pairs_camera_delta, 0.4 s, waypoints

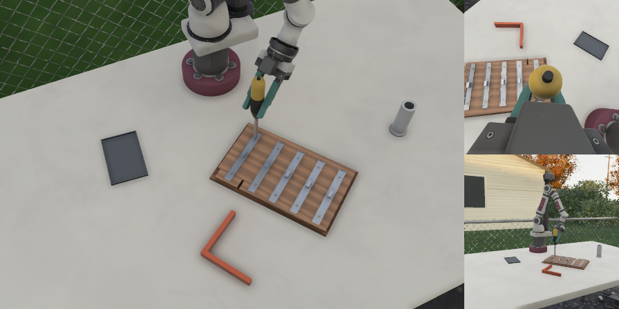R 53 -111 1184, -39 83 39, -77 -53 36, 33. Camera 1071, 0 -56 -83

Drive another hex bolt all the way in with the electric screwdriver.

position x=+1 y=+3 z=+4 rotation rx=+0.1 ry=-0.2 rz=-0.4 grip=-33
